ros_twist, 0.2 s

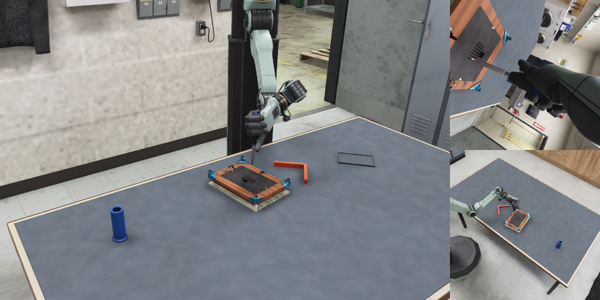R 729 -139 223, -7 -95 -31, 99 -3 -13, 0, tips 81 114 94, 28 40 88, 7 36 72, -16 36 60. Base. Camera 2132 -265 836, -90 5 -44, 5 100 1

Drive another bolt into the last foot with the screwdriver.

twist: {linear: {x: 0.043, y: -0.070, z: 0.008}, angular: {x: 0.04, y: 0.00, z: 0.71}}
gripper: {position: 0.000}
thumb: {thumb_x: 0.000, thumb_y: 0.000, thumb_z: 0.000}
index: {index_x: 0.000, index_y: 0.000, index_z: 0.000}
middle: {middle_x: 0.000, middle_y: 0.000, middle_z: 0.000}
ring: {ring_x: 0.000, ring_y: 0.000, ring_z: 0.000}
cmd_vel: {linear: {x: 0.000, y: 0.000}, angular: {z: 0.00}}
